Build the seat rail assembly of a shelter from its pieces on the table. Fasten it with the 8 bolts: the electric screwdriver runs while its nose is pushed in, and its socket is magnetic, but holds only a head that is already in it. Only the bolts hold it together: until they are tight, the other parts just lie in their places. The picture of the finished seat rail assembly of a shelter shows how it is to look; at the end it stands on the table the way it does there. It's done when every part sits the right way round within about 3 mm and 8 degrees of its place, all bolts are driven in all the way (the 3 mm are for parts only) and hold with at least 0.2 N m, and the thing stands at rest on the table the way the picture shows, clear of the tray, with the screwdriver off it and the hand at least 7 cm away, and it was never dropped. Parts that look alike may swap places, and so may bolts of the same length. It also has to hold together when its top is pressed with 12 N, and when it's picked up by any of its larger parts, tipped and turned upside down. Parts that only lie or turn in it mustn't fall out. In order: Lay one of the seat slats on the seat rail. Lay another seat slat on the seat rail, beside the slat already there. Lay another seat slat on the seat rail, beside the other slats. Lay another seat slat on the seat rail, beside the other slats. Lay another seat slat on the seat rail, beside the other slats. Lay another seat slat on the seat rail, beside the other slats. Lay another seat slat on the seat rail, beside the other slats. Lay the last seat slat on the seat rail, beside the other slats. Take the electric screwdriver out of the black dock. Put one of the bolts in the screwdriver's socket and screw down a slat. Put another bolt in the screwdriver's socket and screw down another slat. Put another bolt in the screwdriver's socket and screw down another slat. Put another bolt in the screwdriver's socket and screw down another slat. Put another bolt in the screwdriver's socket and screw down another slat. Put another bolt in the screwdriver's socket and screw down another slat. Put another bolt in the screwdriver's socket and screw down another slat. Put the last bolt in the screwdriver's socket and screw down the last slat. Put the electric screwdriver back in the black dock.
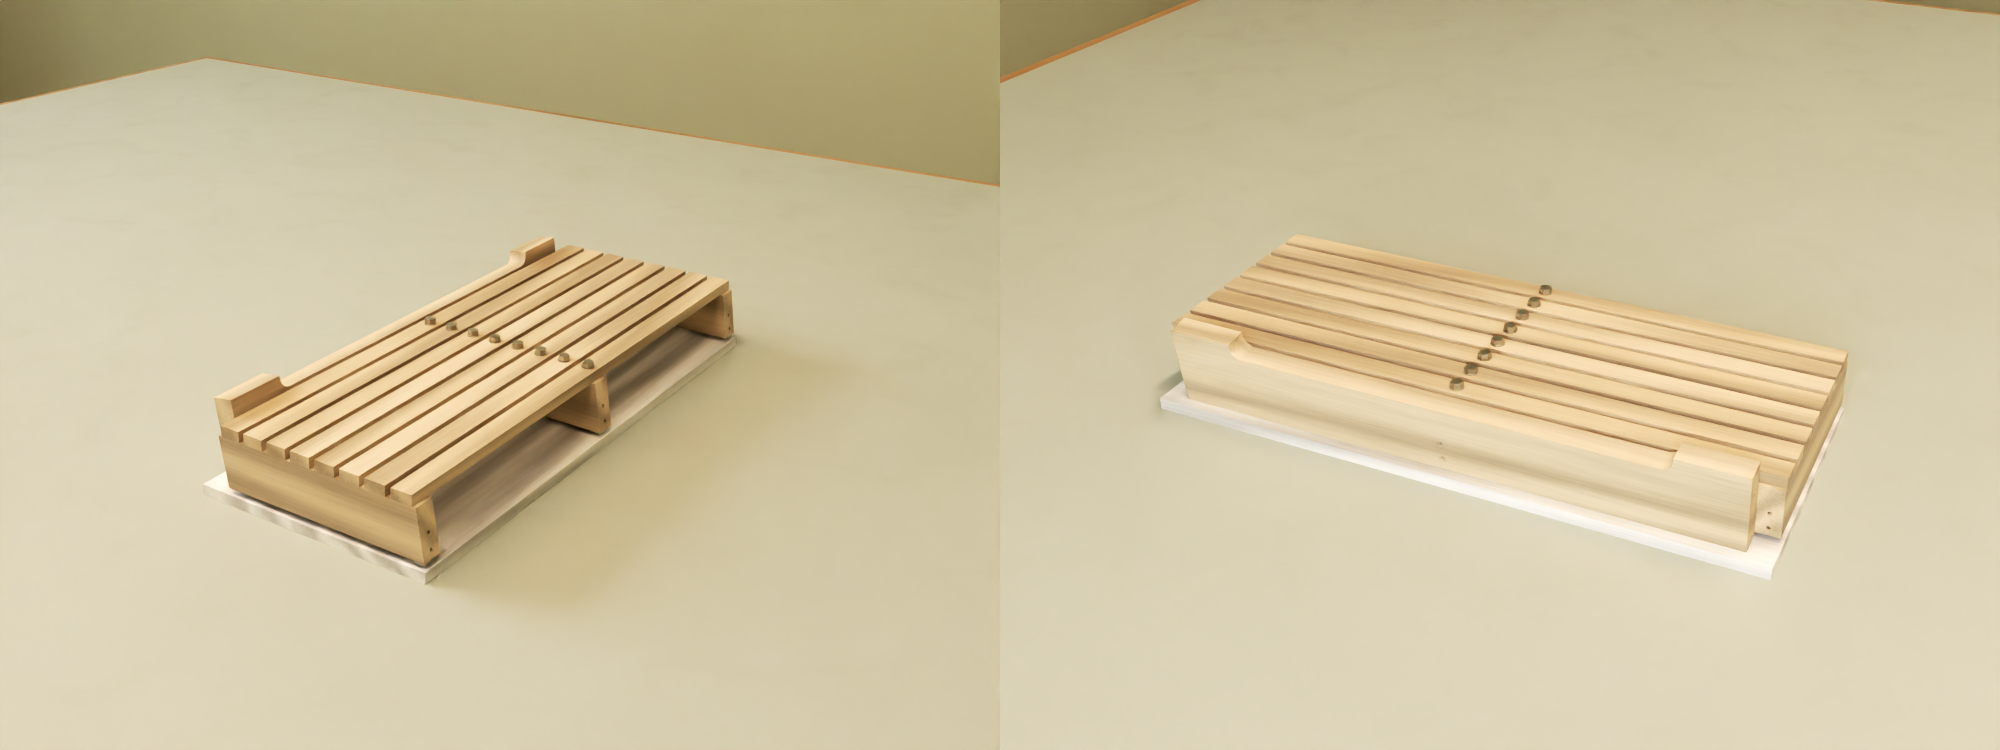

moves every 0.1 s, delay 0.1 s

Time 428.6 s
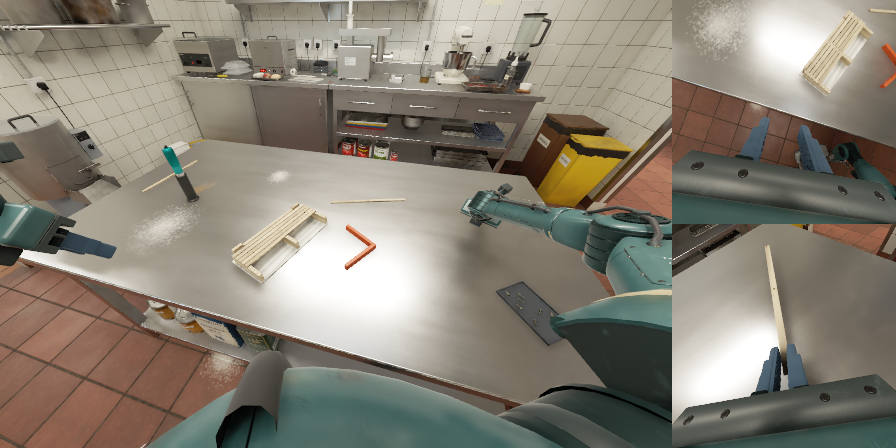C542 R627628398552568552570500429010e605559302 L400572311507591541599500483040e365531220 E485542

R475473490499498509500
R466476487499498513500
R459480483498498516500
R455481482498498518500e513486487
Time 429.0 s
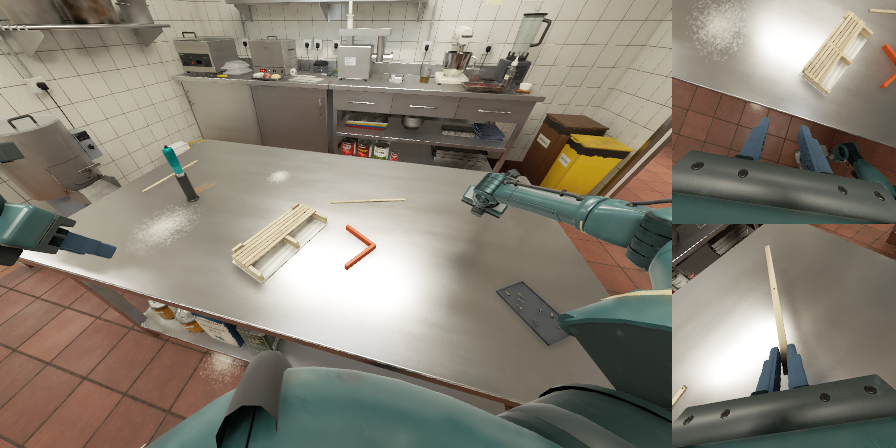C542 R618616394542574552572508431010e612553296 L400572311507591541599500483040e365531220 E485542

R453481482498498518500 Le500497499
R453480482497498518500
R452479481496498518500
R452480481496498518500
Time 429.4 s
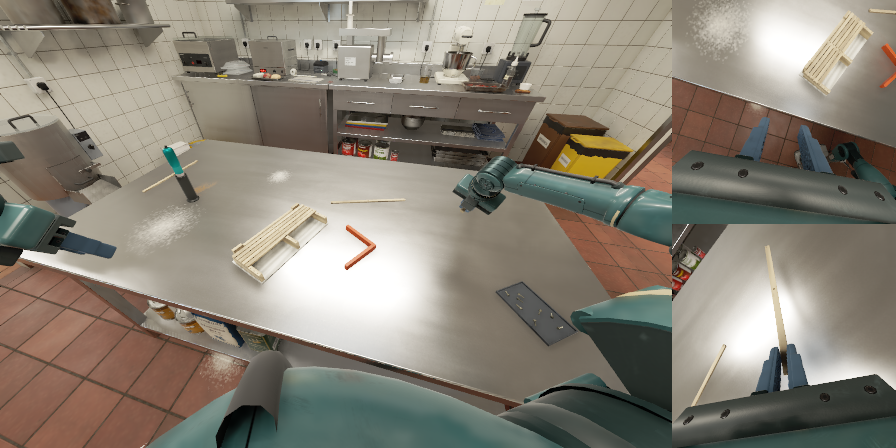C542 R598608387520584551570524432010e617547291 L400572312507591541599500483040e365530220 E485542

R452478481496498518500
R452477481496498518500 L502501502500502499500
R452477481495498518500 L507502505502505498500
R453477480494498518500 L515506511504510497500
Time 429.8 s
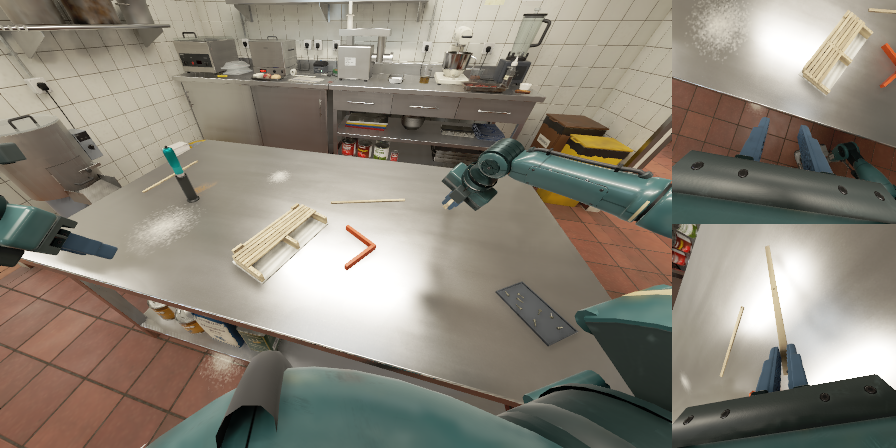C542 R578598379496588547563538433010e619545288 L400572312508591541598499482040e365530221 E485542

R452478480494498518500 L526511518506516495500
R452478480494498518500 L534515524509522493500
R452478481494498517500 L539517528512525491500
R453478481493498517500 L542518530514526491500
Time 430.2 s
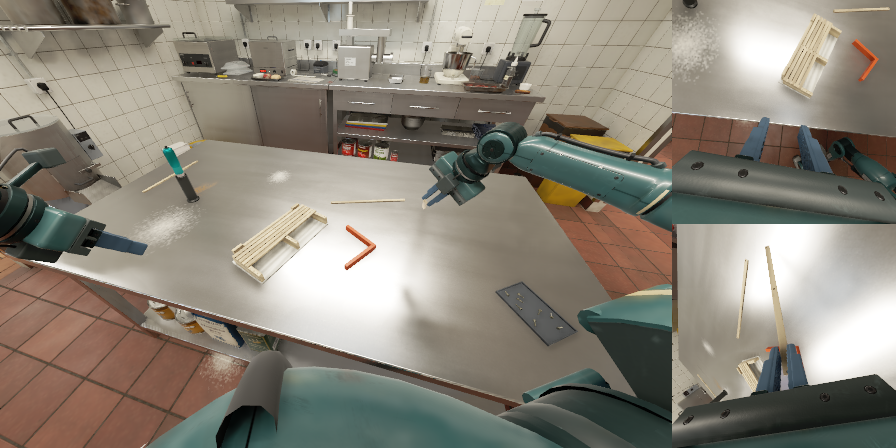C542 R558589370472588539554548431010e619544289 L410576319524586545592495460040e365531225 E485542

R453478480493498517500 L543518530515525491500e504509529
R453478480493498517500 L543518530517525491500
R453477480492498516500 L542517531519524491500
R453476479492497516500e492498511 L541516531521522491500
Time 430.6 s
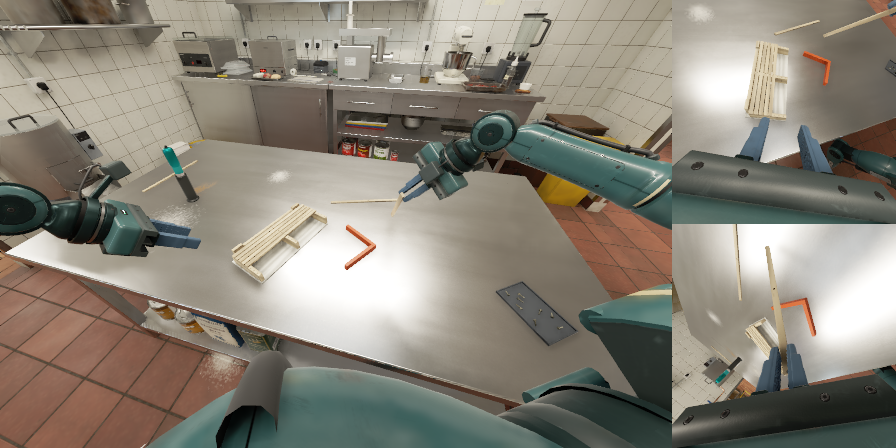C542 R538579362451582530544553427010e617544291 L429584331552571547570496429040e367535238 E485542

R454476479492497516500 L541516530522521491500
R454475479491497516500 L542516529523520491500
R454475480491497516500 L542516529524518491500
R456475482491497515500 L541516528525516490500e532557528
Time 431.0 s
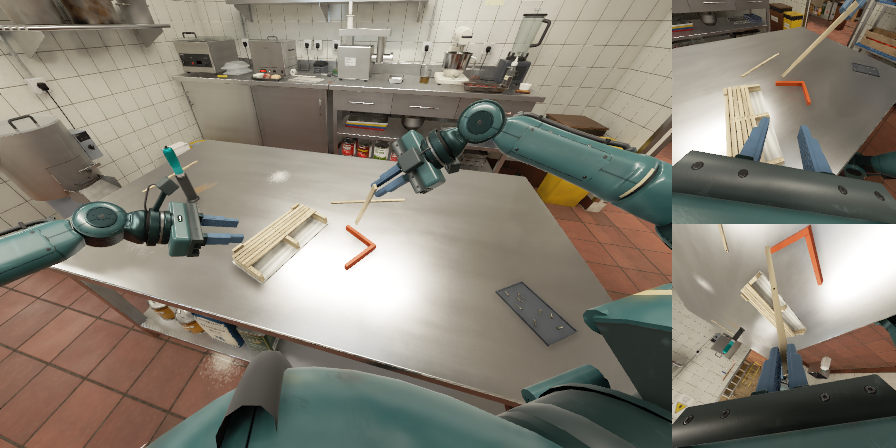C542 R519569353432571518535552422010e613545297 L447591344575548546545514412040e373552252 E485542

R461478483492497513500 L541516527525515490500
R469482486494498510500 L539515524522512491500e546554524
R478488490496498507500 L535512520517509493500
R488493494498499504500 L528508515512505495500
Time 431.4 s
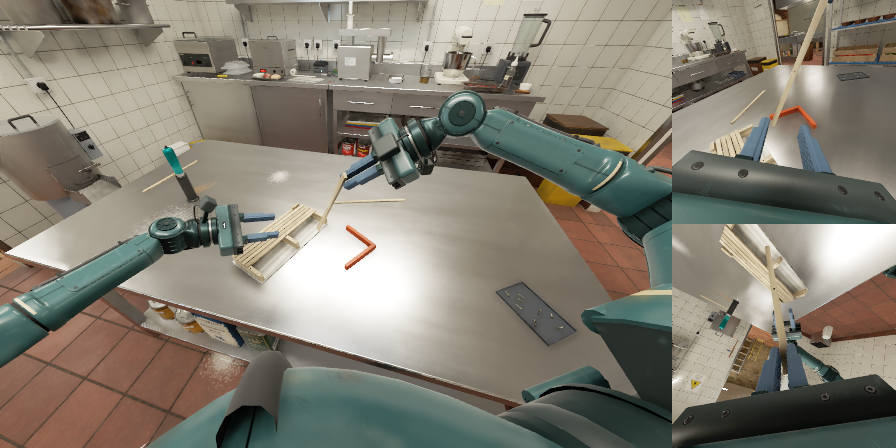C542 R502559346419559507528549417010e608546302 L464597355589522539529539413040e389575263 E485542

R495498498499500502500e499497501 L520504510507502498500e524516510
R499500500 L511503505
L504501502500500500500
hold
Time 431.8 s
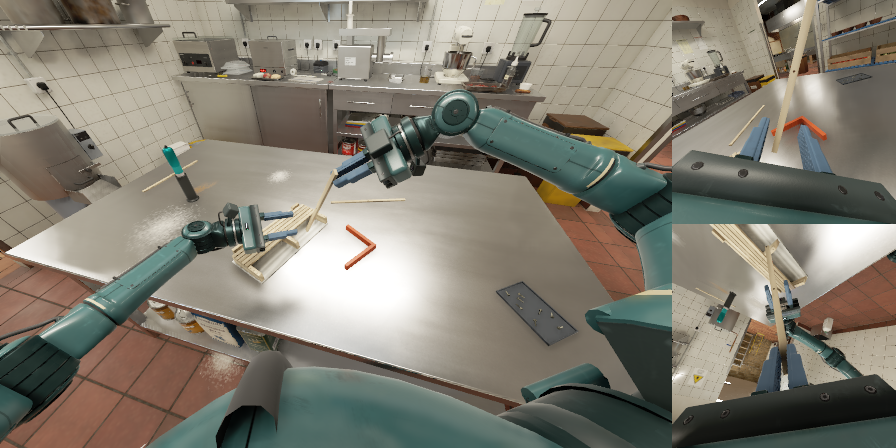C542 R499557344417556505527548417010e607546303 L473599360592514537526548416040e400583268 E485542

hold
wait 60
L500500500500500500483
L502498500
L504494499
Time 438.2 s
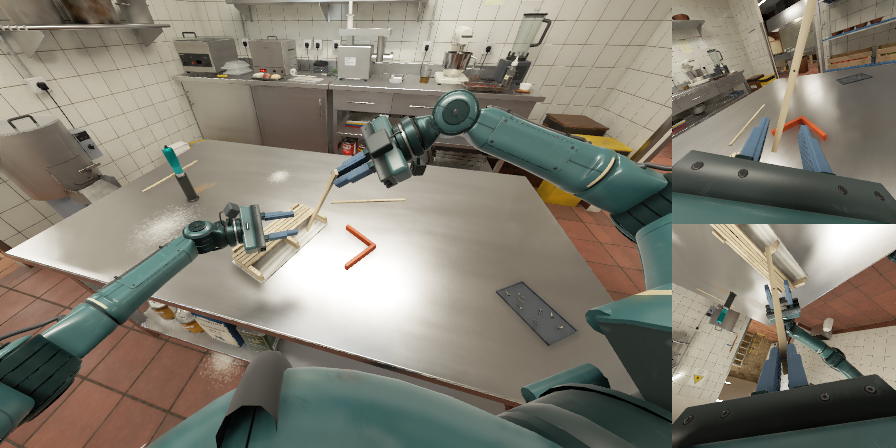C542 R499557344417556505527548417010e607546303 L473599360592514537526548416039e401583268 E485542

L508488497
L512482494
L516477493
L518473493
